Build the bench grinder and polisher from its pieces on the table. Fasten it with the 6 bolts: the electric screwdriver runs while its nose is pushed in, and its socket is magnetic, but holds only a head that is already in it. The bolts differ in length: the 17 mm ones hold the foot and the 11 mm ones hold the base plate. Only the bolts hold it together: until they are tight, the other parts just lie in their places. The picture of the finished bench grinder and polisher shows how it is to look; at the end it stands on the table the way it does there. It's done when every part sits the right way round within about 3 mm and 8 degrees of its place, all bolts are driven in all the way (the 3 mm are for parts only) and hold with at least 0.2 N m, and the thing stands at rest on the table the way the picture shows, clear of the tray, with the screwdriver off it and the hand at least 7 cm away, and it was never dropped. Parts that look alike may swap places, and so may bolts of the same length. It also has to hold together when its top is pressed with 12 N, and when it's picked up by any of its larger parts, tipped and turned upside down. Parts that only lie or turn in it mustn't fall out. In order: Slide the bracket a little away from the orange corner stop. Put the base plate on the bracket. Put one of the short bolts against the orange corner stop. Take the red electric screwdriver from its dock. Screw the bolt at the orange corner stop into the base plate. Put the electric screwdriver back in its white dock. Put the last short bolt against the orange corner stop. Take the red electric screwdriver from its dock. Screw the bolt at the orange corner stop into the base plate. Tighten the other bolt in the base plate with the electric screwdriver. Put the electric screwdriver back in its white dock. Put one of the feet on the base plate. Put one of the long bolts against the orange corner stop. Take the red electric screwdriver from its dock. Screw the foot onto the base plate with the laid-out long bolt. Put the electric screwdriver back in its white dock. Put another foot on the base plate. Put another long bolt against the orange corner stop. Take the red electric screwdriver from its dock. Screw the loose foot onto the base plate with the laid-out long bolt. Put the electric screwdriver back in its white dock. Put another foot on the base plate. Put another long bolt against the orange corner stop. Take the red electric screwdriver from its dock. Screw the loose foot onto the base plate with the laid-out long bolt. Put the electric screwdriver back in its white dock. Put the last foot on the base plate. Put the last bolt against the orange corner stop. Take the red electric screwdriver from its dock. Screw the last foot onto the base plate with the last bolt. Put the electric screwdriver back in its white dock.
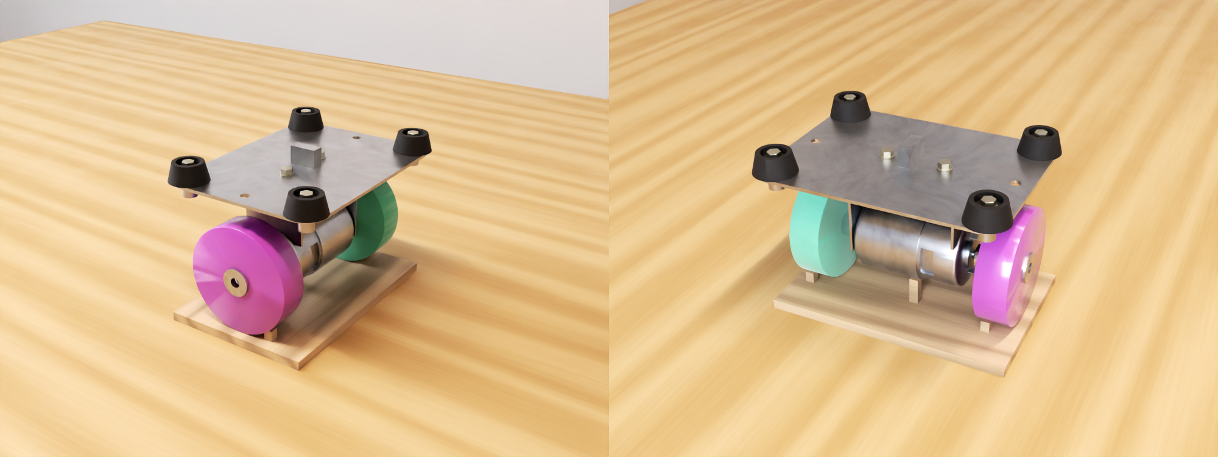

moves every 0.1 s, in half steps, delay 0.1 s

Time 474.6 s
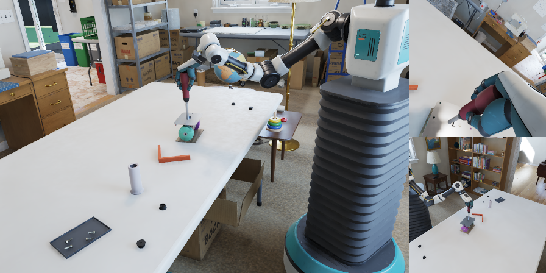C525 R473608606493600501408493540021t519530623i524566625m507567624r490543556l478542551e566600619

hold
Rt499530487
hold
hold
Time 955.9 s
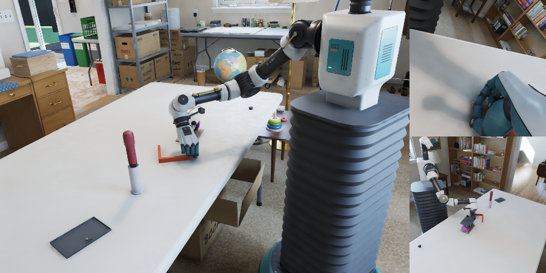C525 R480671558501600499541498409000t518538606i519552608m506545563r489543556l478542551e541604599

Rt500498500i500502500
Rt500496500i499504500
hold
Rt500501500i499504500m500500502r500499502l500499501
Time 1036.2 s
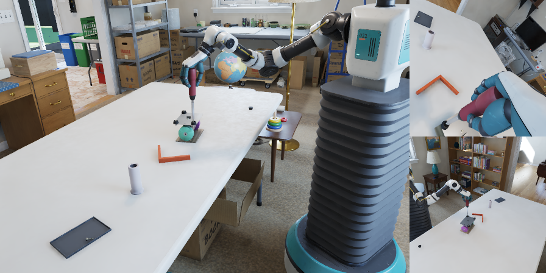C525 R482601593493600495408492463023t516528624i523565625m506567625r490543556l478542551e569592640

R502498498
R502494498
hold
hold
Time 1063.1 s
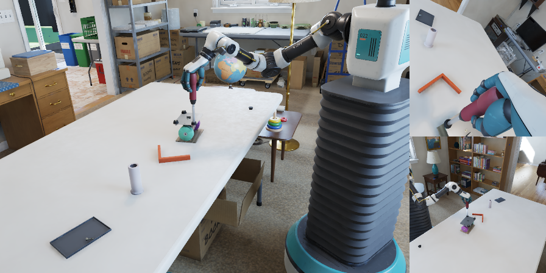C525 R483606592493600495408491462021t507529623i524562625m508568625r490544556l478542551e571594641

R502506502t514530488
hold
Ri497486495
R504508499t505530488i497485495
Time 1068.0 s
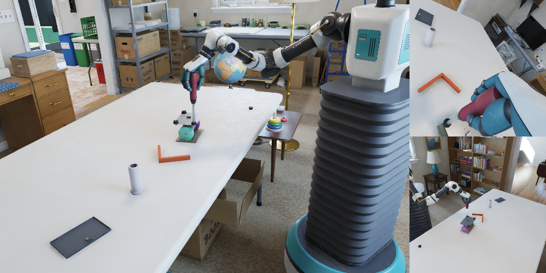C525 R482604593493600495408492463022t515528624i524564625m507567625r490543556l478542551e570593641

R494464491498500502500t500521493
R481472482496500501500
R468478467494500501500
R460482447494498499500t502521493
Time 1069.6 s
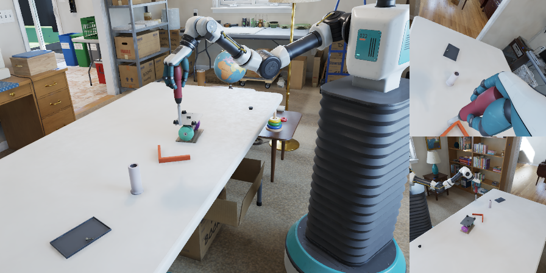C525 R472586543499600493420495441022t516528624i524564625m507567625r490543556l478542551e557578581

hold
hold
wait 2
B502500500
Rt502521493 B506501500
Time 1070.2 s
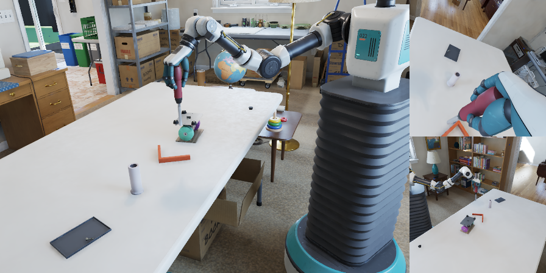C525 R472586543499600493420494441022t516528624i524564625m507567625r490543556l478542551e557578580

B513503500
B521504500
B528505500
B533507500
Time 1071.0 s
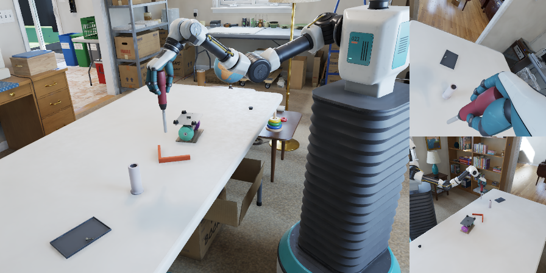C525 R456586525499600493420494441022t516528624i524564625m507566625r490543556l478542551e540578561

B544509500
B543508500
B540508501
B536507501
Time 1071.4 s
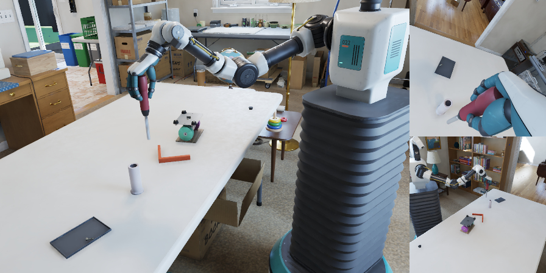C525 R442586511499600493420495441022t516528624i524564625m507566625r490543556l478542551e527578547

B533506500
B527505500
B520504500
B513503500
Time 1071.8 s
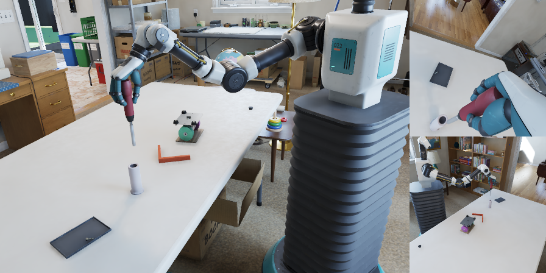C525 R433586501499600493420495441022t516528624i524564625m507566625r490543556l478542551e519578538

hold
hold
hold
hold
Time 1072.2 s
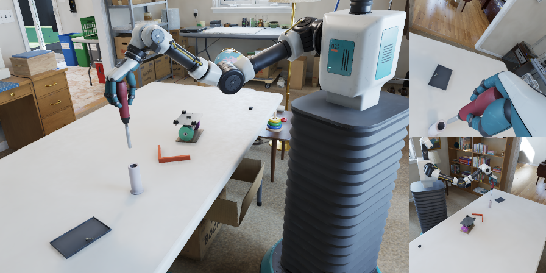C525 R432586500498600493420494441022t516528624i524564625m507566625r490543556l478542551e518579537

hold
hold
hold
hold
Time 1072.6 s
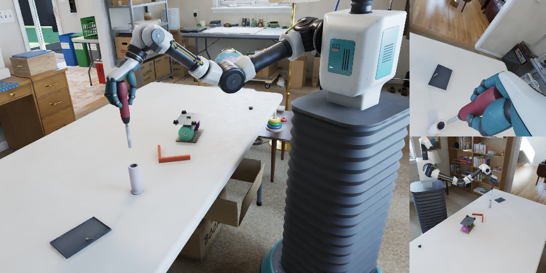C525 R432586499499600493420495441022t516528624i524564625m507566625r490543556l478542551e518578537

hold
hold
hold
hold
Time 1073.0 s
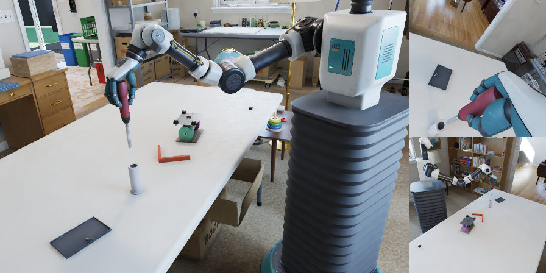C525 R432586499499600493420495441022t516528624i524564625m507566625r490543556l478542551e518578537

R504496499
R504502499
R505512497
R505522497
R507530495500500502500
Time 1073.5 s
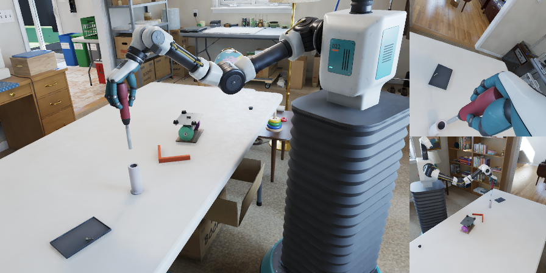C525 R432589499499600493420495441022t516528624i524564625m507566625r490543556l478542551e519580537

R507534495
R505532497
R504524499
R504518499
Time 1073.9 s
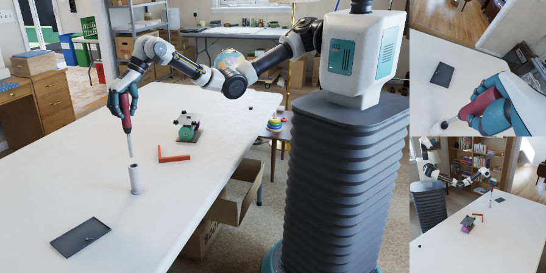C525 R433597498498600493420494441022t516528624i524564625m507566625r490543556l478542551e521585538

R504510499
R504504501
R504500501
Ri498492498
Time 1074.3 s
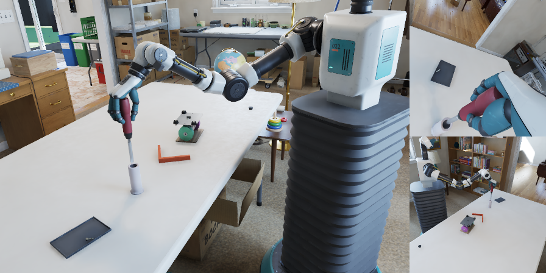C525 R433600498498600493420494441022t516528624i524564625m507566625r490543556l478542551e521586539

hold
hold
Ri498491497
hold
hold
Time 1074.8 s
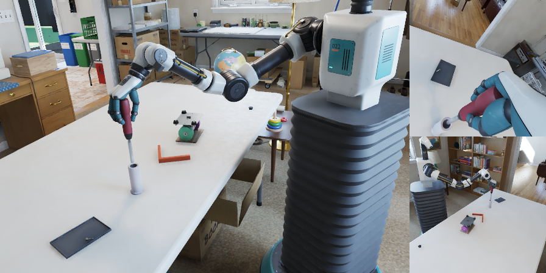C525 R433600498498600493420494441022t517528624i523564625m507566625r490543556l478542551e521586539

hold
hold
Rt501521493
hold
hold
hold
Rm499489496
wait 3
Rt500521493
hold
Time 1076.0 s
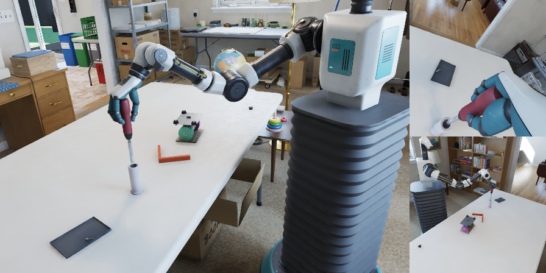C525 R433600498498600493420494441022t517528624i523564625m507566625r490543556l478542551e521586539

hold
hold
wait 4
R504496499
R504500499502498502500
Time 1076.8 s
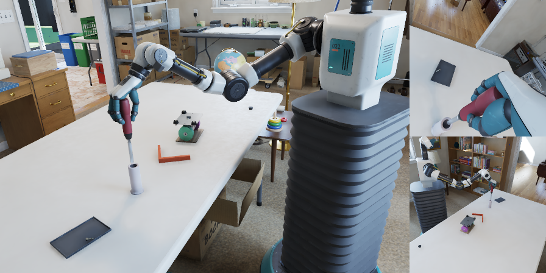C525 R433600498498600493420494441022t516528624i523564625m507567625r490543556l478542551e521587539

R504508499
R506514499502500500500
R506522499
R504530499
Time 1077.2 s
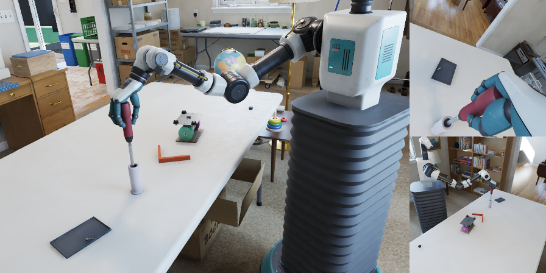C525 R433604498497600494420494440022t516528624i523564625m507567625r490543556l478542551e522589539

R504540501
R502548500
R502552498
R504552499
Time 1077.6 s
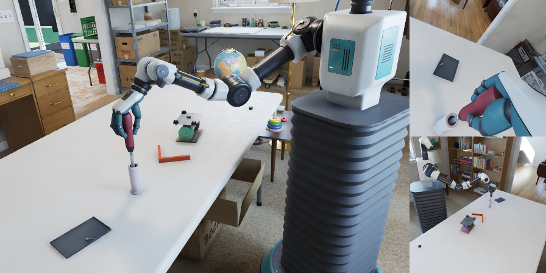C525 R433615498498600494420494440022t516528624i523564625m507567625r490543556l478542551e525593540

R504542499m500488495
R506532501
R504514501
R504504501
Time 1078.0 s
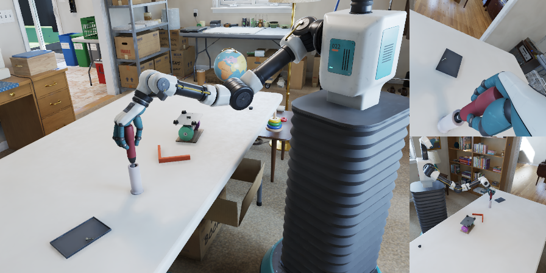C525 R433624498498600494420494440022t516528624i523564625m507567625r490543556l478542551e526596541

hold
hold
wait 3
R504498499
R504504499i499492497
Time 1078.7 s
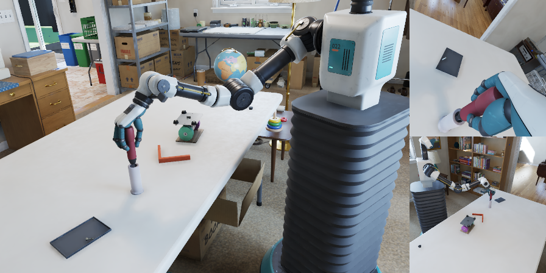C525 R433624498497600494420494440022t516528624i523564625m507567625r490543556l478542551e526596541

R504506501
R502504500i499492498
R502504500
R504506501
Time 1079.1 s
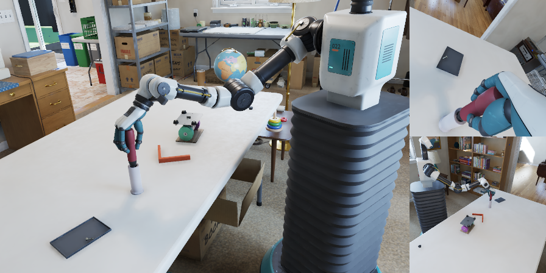C525 R433627498498600494420494440022t516528624i524564625m507567625r490543556l478542551e527596541

R504504501
R504504499
R502504498
R504506501
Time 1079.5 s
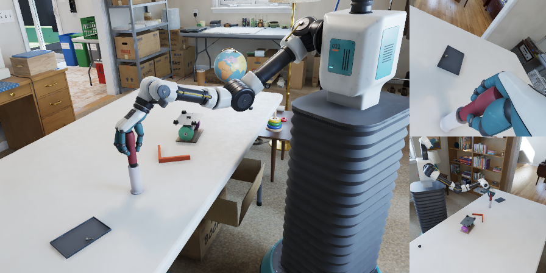C525 R433629498497600494420494440022t516528624i524564625m507567625r490543556l478542551e527597541

R504494501t500520494
hold
Rt501521493
hold
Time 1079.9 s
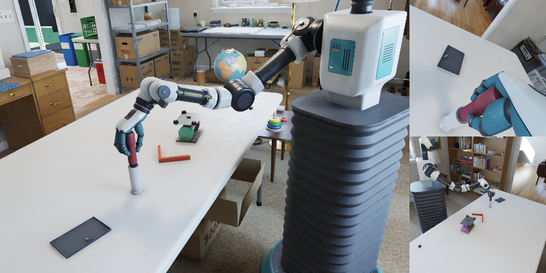C525 R433629498498600494420494440022t516528624i524564625m507567625r490543556l478542551e527597541

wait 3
Rt500516495i499494498m499491497
R502496500t500505499i500498500m500497499
Rt500499500i500501500m500501500
Rt500497500i500503500m500503500
Rt500496500i500505500m500505500
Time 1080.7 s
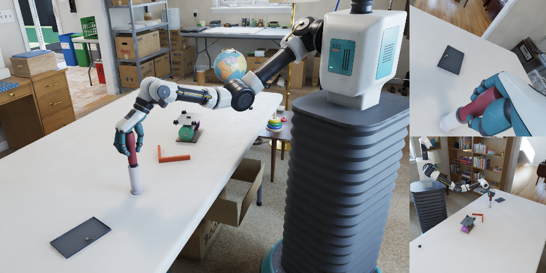C525 R433629498497600494420494440027t516526624i524566626m507569626r490543556l478542551e527597541

hold
Ri500504500m500502500r500499502l500499501
R504496499t499499500r500498504l500499503
Rt499495501i500506500m499504500r500499503l500499503
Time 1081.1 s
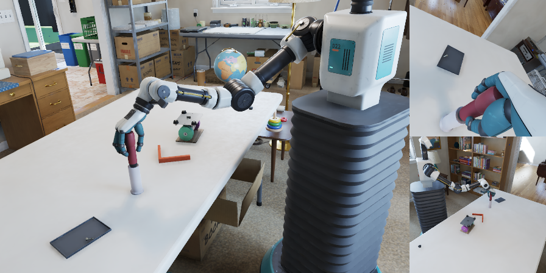C525 R433629498497600494420494440034t516523624i524571626m507572626r490542558l478541552e527597541

Rt499485501i500515500m499514500r500499506l501499506
Rt500486500
Rr500499505l500499504
Rr500500502
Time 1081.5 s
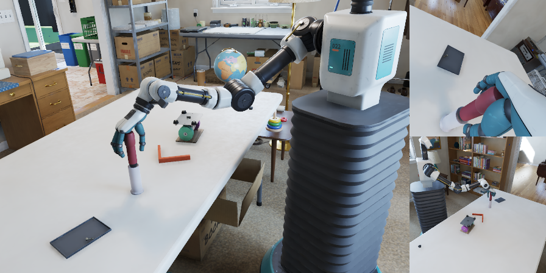C525 R433629498497600494420494440062t515509625i524585626m506586626r490540564l479539558e527597541

Rr500500502
hold
R504490501
R502482500
R502464500
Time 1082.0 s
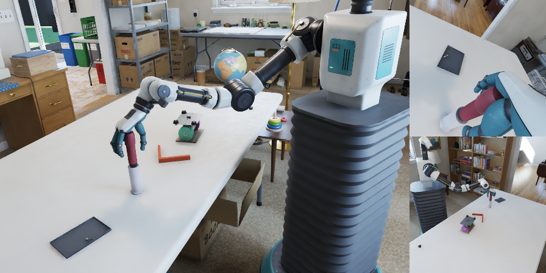C525 R433627498498600494420494440063t515508624i524586626m506586626r490540566l478539559e527597541

R502444498
R504424499
R504412501
R502410500
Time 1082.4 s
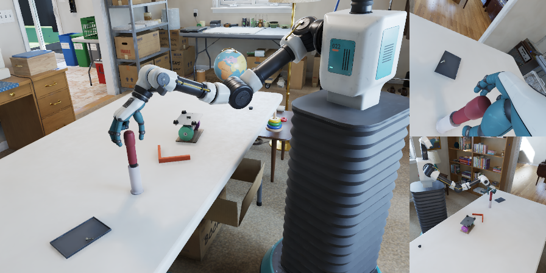C525 R433614498497600494420494440063t515508624i524586626m506586626r490540566l478539559e524593540

R502416500
R502438498
R502458498
R504478499
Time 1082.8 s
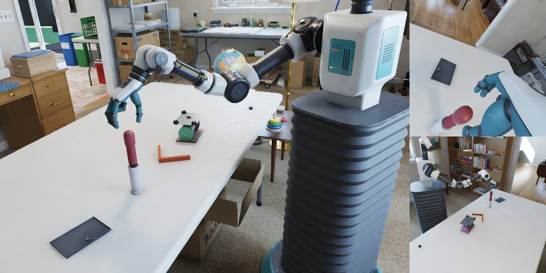C525 R433601498497600494420494440063t515508624i524586626m506586626r490540566l478539559e522587538

hold
hold
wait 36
Ri499501500
Rt500496501i498506501m499491498
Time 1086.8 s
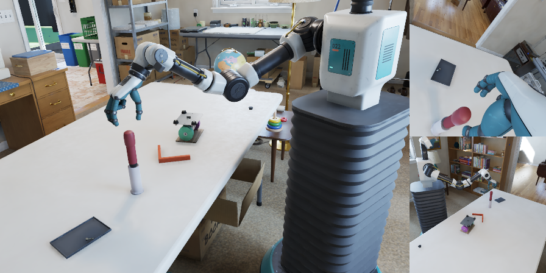C525 R433600498497600494420494440063t515508624i524586626m506586626r490540566l478539559e521586538

Rt500489500i495513500m499473484
Rt500484499i494516498m500461462
Rt500485498i494512497m501471456
Rm501488469
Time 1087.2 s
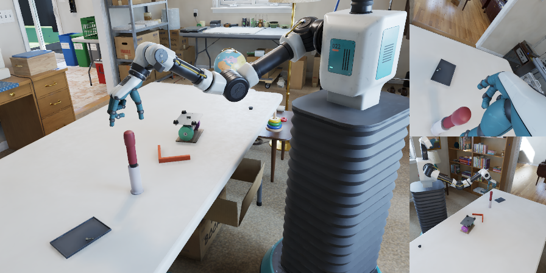C525 R433600498497600494420494440068t515491624i517603624m506546588r490540566l478539559e521586538

hold
Ri499501500m500499496
hold
hold
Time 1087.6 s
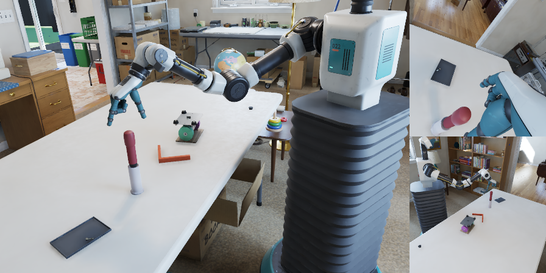C525 R433600498497600494420494440072t515488623i515606623m506543575r490540566l478539559e521586538

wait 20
Rt500505501i500495501
R502490500
R501488504t500512501i500489501
R499490514498500500500t500514501i500485501
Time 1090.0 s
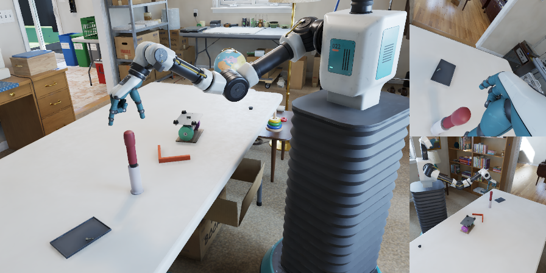C525 R433599499497600494420494440061t515495624i515598625m506543575r490540566l478539559e521586538

R494500527494500499500t500512500i500486500
R491516545488500500500t500511500i500488500
R490530559484500499500t500512500i500488500
R491544574482502496500t500512500i500488500
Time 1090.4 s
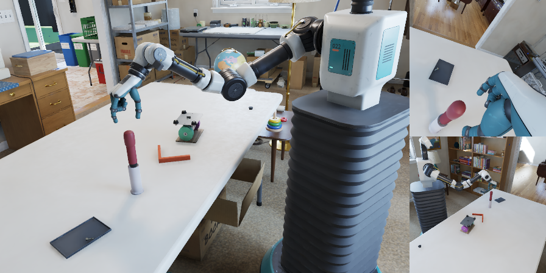C525 R431603507498599487420491441036t515511625i515580625m506543575r490540566l478539559e520589548

R493550582480502496500t500510500i500495500
R500556590480502496500t500499500i500498500
R506550593480504496500t500507498i501489498m500500498r500500499l501500499
R511546596481504494500t501519495i502477494m500500497r500500497l501501498
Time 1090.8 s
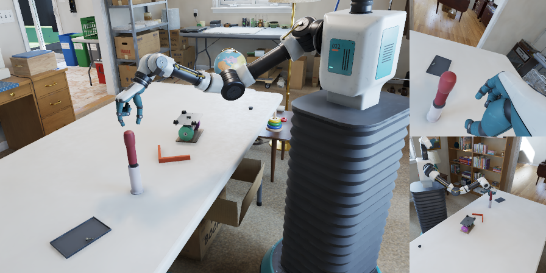C525 R430614525501596473419485444024t515518624i516571625m506543574r490540566l479539559e523595570

R517542597481504494500t502529492i503472490m500500497l501500497
R523536599483506494500t500495501i499510502m500500502r500500501l500500502
R527532599483508492500t499485504m500500502l500500502
R531524598484510491500l500500502
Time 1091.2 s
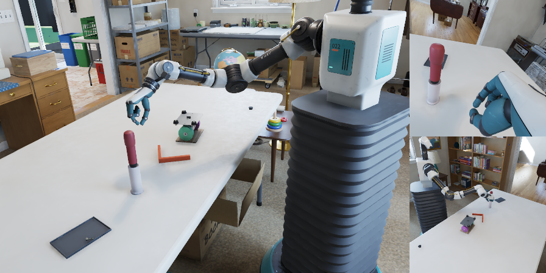C525 R434623545504592461415482450013t516527623i516567624m506543574r490540565l479539559e530593595

R533518597484512489500
R536512595486514487500m500500501
R535506591486516487500
R532502586489518485500
